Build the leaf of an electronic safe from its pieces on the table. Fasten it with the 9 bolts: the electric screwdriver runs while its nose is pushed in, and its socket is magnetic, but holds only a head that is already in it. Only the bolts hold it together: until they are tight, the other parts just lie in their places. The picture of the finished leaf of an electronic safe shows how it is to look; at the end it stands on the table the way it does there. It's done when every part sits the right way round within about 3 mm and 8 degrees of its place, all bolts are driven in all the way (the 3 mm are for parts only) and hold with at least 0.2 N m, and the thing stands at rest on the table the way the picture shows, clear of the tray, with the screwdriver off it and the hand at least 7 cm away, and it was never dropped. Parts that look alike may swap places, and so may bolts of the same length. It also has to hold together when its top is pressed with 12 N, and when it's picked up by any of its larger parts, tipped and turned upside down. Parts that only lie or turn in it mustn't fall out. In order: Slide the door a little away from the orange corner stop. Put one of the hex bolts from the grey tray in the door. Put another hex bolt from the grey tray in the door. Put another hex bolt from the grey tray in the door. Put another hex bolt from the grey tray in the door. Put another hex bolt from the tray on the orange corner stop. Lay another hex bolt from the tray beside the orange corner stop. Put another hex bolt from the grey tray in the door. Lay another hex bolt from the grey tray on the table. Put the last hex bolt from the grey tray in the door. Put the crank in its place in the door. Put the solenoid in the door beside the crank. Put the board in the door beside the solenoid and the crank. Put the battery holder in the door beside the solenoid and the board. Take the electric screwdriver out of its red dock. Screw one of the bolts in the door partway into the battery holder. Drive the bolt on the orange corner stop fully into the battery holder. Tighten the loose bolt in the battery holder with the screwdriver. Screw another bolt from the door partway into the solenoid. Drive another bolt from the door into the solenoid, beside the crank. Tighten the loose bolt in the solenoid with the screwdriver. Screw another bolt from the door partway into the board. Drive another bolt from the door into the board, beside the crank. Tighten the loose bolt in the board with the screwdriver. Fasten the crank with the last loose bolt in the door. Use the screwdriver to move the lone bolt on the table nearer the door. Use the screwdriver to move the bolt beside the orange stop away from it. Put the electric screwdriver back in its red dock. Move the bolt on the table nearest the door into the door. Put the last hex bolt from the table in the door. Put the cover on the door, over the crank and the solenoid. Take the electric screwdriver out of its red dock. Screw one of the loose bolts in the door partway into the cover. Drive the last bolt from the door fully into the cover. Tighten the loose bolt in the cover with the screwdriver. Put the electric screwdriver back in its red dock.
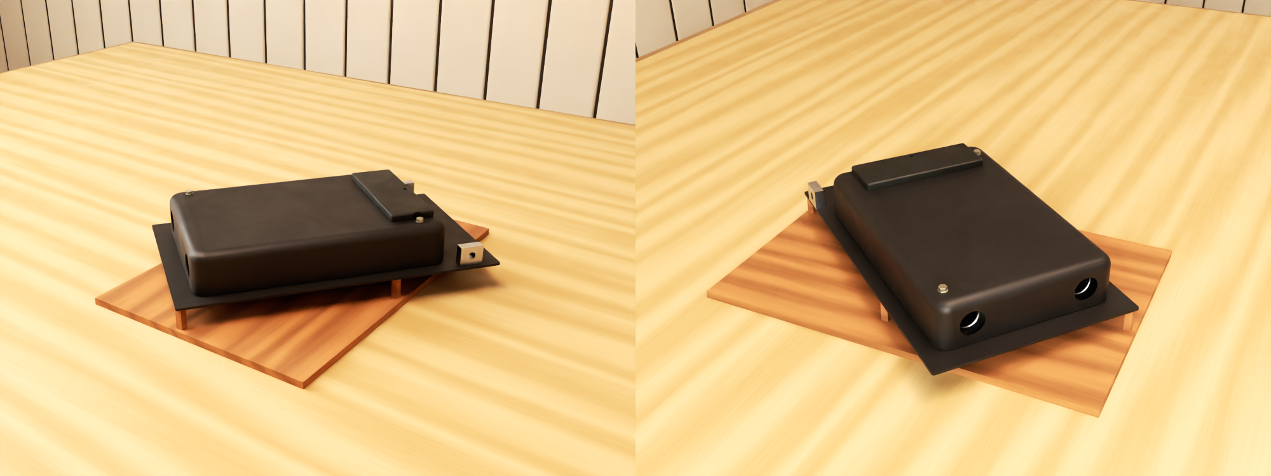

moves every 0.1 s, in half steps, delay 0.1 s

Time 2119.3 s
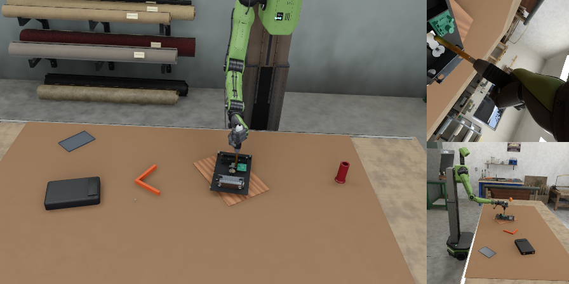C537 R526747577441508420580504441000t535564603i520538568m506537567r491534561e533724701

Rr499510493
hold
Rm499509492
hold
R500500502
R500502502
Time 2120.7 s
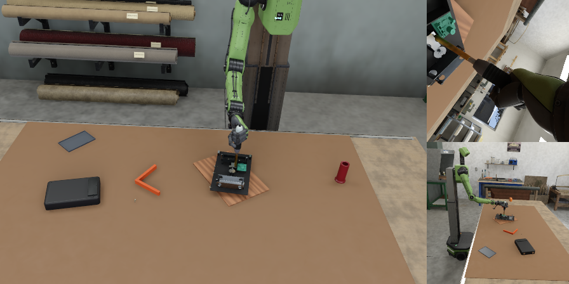C537 R526748577441508420580504441000t535564603i520538568m505537567r490535561e533724701

hold
Rm501509491
Ri501507489r500510493
hold
hold
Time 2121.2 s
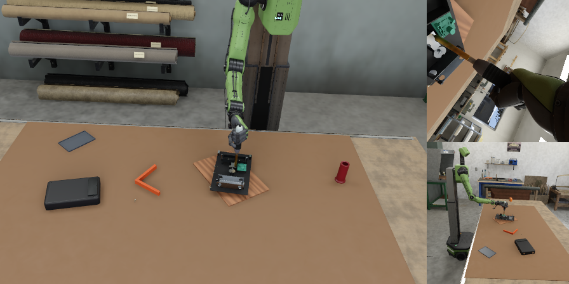C537 R526748577441508420580504441000t535564603i520538568m506537567r490535561e533724701

hold
hold
hold
Rm499509492
Rr499509492
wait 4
R502498500
hold
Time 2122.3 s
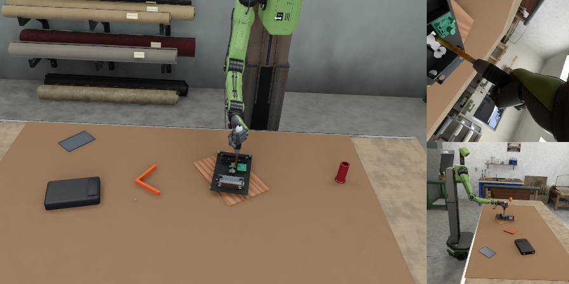C537 R526748577441508420580504441000t535564603i520538567m505537567r491534561e533724701

Ri500507490
R502500501r499510493
R500500502
Ri501507490
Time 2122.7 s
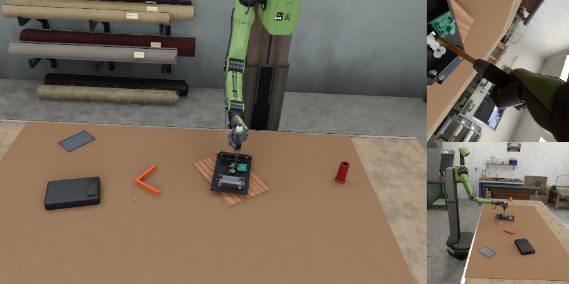C537 R526748577441508420580504441000t535564603i520538568m505537567r491534561e533724701

R502498500
R502498501
Rm501509491
R500500502
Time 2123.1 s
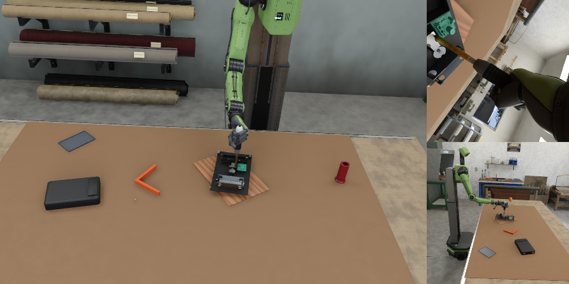C537 R526748577441508420580504441000t535564603i520538568m505537567r490534561e533724701

R500498500
hold
hold
R502500501m500509492
